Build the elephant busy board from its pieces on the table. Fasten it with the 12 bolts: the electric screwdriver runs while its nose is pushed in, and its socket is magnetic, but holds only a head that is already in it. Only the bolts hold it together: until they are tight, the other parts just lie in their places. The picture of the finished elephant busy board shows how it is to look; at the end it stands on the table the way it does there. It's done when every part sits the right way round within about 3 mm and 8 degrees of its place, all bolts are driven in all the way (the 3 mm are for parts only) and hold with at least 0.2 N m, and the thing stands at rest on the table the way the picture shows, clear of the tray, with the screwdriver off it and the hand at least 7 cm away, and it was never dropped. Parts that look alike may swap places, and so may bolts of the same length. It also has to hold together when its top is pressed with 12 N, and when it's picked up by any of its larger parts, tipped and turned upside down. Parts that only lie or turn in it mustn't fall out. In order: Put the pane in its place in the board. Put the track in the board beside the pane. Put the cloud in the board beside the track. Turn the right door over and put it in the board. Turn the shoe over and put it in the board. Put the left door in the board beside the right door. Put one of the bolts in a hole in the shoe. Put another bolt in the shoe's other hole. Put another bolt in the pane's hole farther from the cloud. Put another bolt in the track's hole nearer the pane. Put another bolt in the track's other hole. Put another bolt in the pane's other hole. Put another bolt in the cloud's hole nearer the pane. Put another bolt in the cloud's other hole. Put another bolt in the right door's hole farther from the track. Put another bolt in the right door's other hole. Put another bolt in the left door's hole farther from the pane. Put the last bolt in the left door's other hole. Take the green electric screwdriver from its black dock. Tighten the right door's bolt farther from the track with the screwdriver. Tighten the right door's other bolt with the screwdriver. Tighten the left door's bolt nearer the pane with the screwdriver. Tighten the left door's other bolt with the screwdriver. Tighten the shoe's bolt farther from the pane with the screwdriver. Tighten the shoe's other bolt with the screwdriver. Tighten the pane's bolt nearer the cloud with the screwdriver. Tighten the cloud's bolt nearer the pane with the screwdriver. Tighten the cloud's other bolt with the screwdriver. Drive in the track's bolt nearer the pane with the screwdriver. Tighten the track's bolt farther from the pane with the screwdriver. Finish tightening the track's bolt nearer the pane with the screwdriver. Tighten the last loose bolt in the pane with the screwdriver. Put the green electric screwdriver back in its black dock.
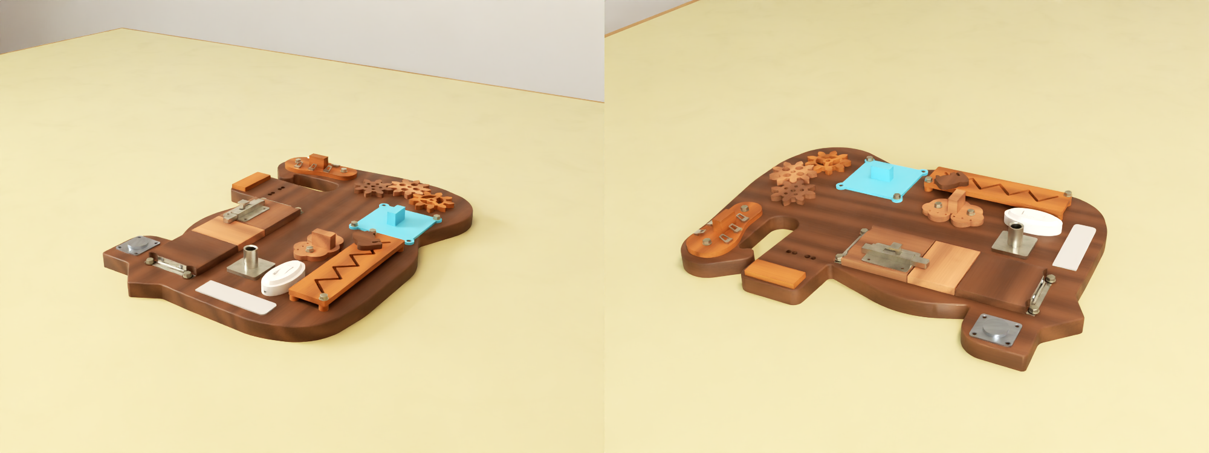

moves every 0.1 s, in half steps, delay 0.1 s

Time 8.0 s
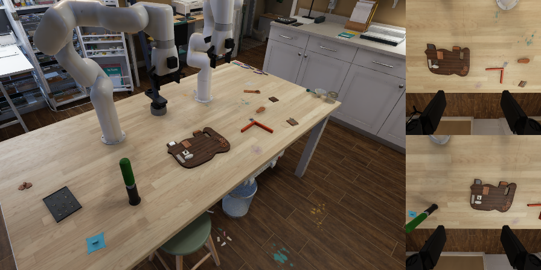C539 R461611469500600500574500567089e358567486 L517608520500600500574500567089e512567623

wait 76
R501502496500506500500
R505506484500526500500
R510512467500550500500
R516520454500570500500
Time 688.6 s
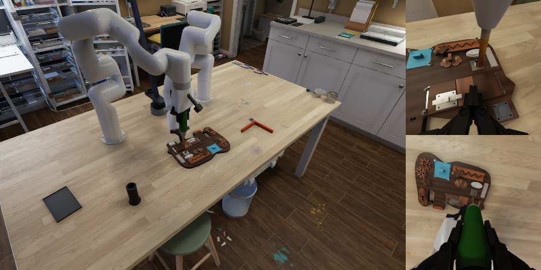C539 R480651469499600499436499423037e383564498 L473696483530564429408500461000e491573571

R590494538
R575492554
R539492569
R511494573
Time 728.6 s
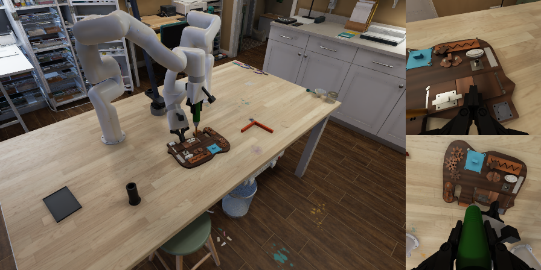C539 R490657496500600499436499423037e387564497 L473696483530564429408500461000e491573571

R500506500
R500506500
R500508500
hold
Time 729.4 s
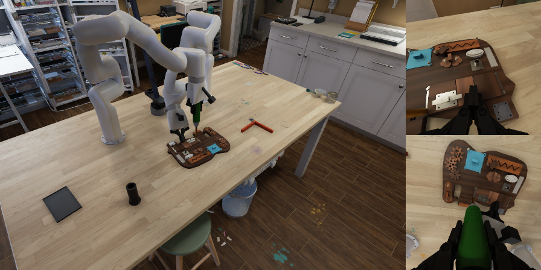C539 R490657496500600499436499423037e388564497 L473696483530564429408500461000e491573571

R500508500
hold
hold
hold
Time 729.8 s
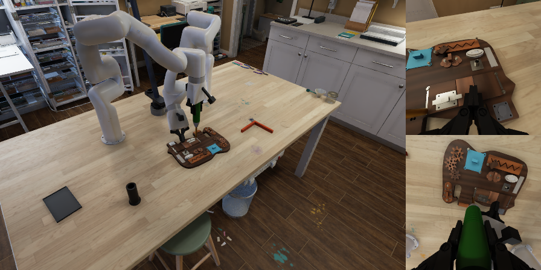C539 R490658496500600499436499423037e388564497 L473696483530564429408500461000e491573571

hold
hold
R500508500
hold
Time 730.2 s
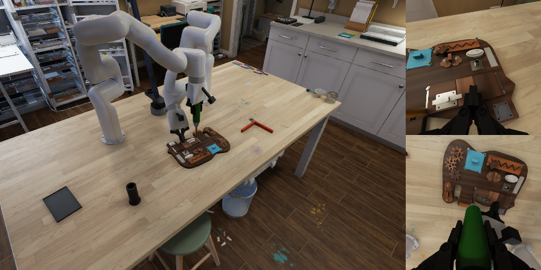C539 R490658496500600499436499423037e388564497 L473696483530564429408500461000e491573571

hold
hold
hold
hold
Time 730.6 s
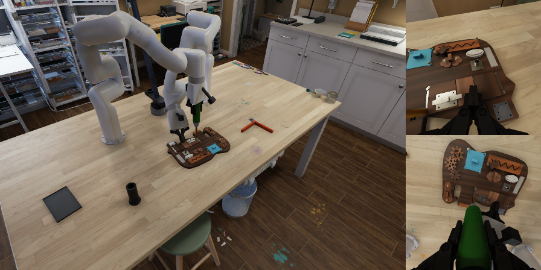C539 R490658496500600499436499423037e388564497 L473696483530564429408500461000e491573571

hold
hold
R500508500
hold
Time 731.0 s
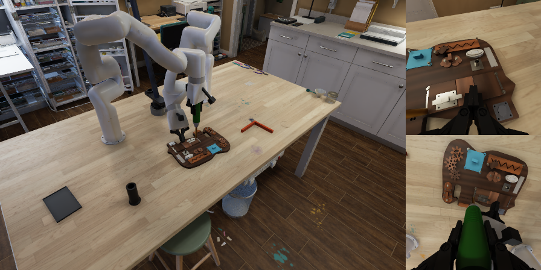C539 R490658496500600499436499423037e388564497 L473696483530564429408500461000e491573571

hold
hold
hold
hold
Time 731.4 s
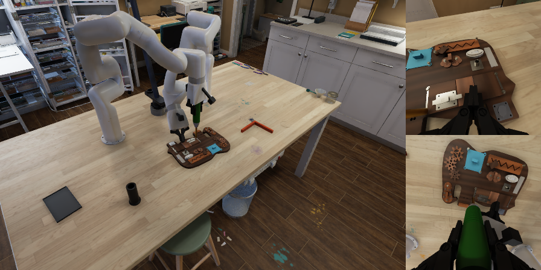C539 R490658496500600499436499423037e388564497 L473696483530564429408500461000e491573571

hold
hold
hold
hold
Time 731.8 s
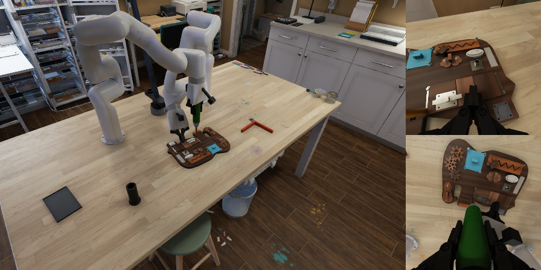C539 R490658496500600499436499423037e388564497 L473696483530564429408500461000e491573571

R500508500
hold
hold
R500506500
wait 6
R500500500
R499492502
R499486502
R500484500
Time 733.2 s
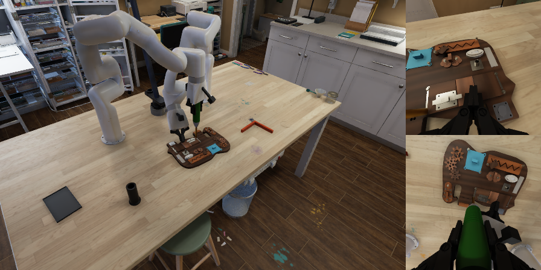C539 R489658496501600498436499423037e387564498 L473696483530564429408500461000e491573571

R503482500
R504482501
hold
hold
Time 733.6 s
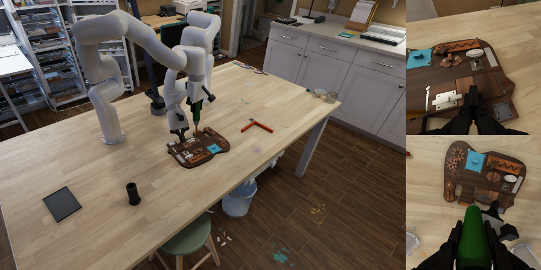C539 R490655496500600499436499423037e387564498 L473696483530564429408500461000e491573571

hold
hold
hold
hold
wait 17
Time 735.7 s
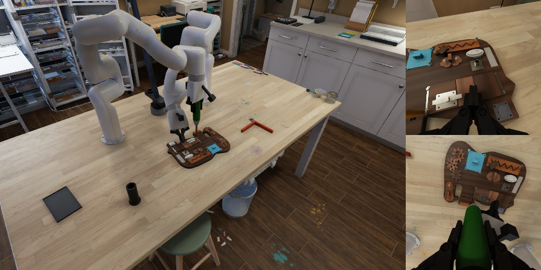C539 R490655496500600499436499423037e387564498 L473696483530564429408500461000e491573571

hold
hold
hold
hold
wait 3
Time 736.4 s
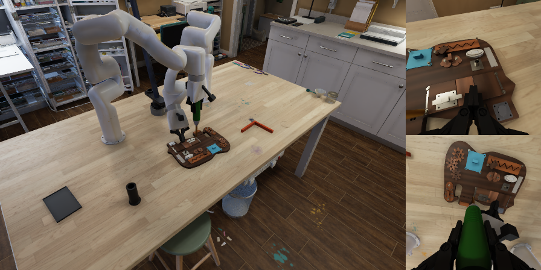C539 R490655496500600499436499423037e387564498 L473696483530564429408500461000e491573571

hold
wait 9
Re500500513
hold
Re501502518
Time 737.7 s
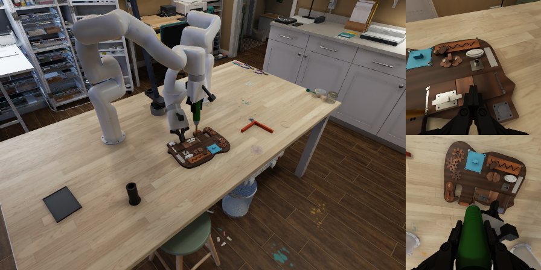C539 R490655496500600499436499423037e387564499 L473696483530564429408500461000e491573571

R505486507
R513470516
R531462538
R547472557
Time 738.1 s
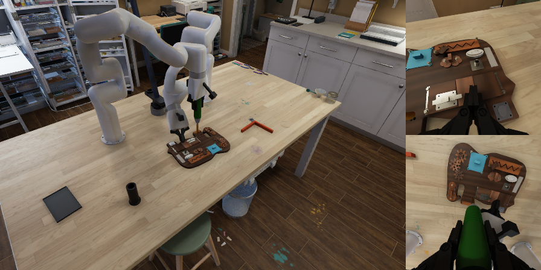C539 R493651499501600499436499423037e388565499 L473696483530564429408500461000e491573571

R556482575
R555486572
R544494558
R527502534
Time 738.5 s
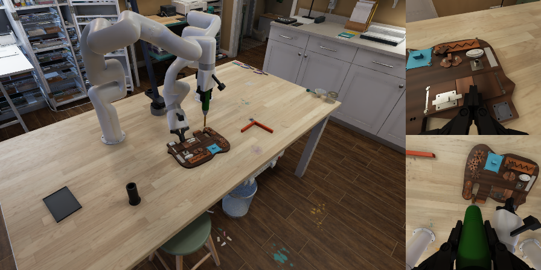C539 R503648513500600498436499423037e401568487 L473696483530564429408500461000e491573571

R513506516
R507502508e511506489
R503498505
R502498504
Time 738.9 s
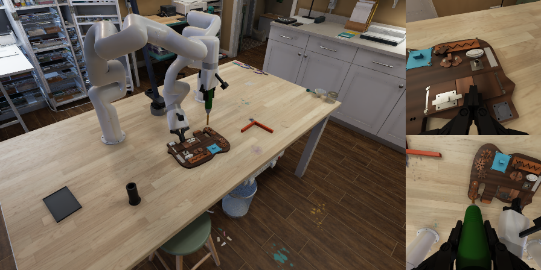C539 R505649515500600499436499423037e404569485 L473696483530564429408500461000e491573571

Re506504489
R502498501
hold
hold
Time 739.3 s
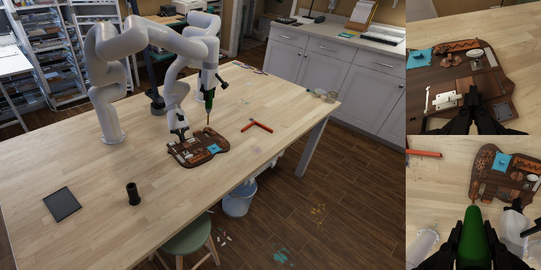C539 R506650516500600499436499423037e405570484 L473696483530564429408500461000e491573571

hold
hold
hold
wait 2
R500498500
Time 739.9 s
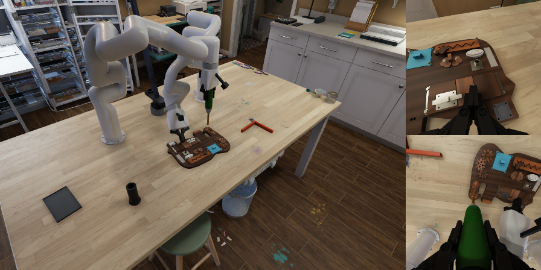C539 R506650516500600499436499423037e405570484 L473696483530564429408500461000e491573571

hold
hold
hold
hold
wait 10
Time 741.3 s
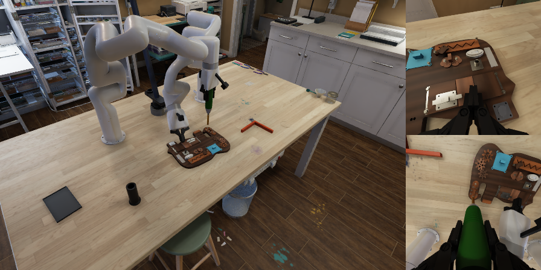C539 R506650516500600499436499423037e405570484 L473696483530564429408500461000e491573571

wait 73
Re505506484
Re510510472
R500500500
R500504503e507506485
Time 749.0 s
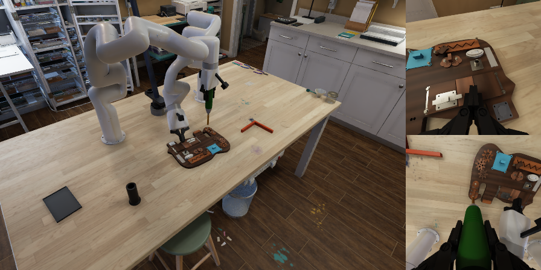C539 R506650516501600499436499423037e406571480 L473696483530564429408500461000e491573571

R499510502
R500514497
R500510500
R500508500
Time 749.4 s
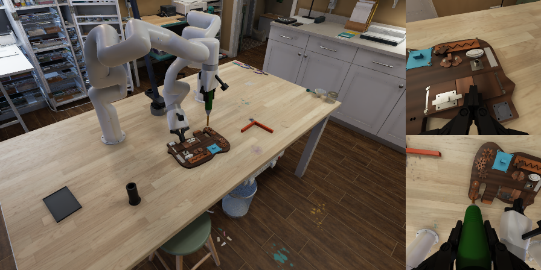C539 R506652516500600499436499423037e407572478 L473696483530564429408500461000e491573571

R499506502
R501504498
hold
R500500500
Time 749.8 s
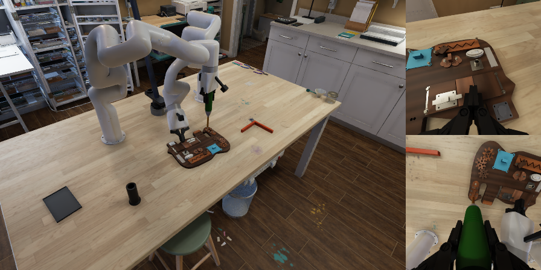C539 R506654516500600499436499423037e407572478 L473696483530564429408500461000e491573571

hold
hold
hold
R500498500
hold
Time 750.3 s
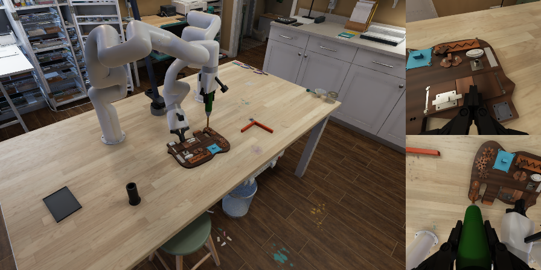C539 R505654516500600499436499423037e407572478 L473696483530564429408500461000e491573571

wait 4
R500502500
R500504500
R500506500
R500504500
R500506500
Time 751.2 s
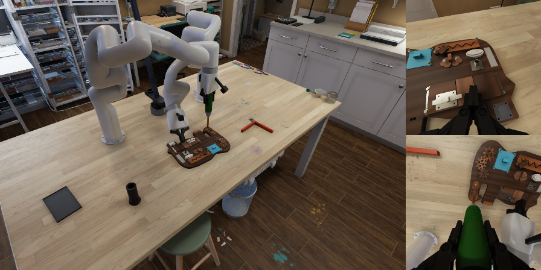C539 R506655516500600499436499423037e408572478 L473696483530564429408500461000e491573571

R498508499
R498508499
R498508499
hold
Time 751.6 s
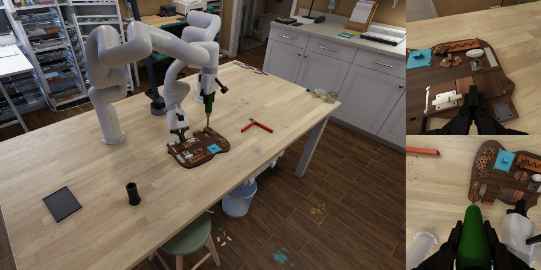C539 R505656516500600499436499423037e408572478 L473696483530564429408500461000e491573571

R500508500
R500508500
hold
R498508499
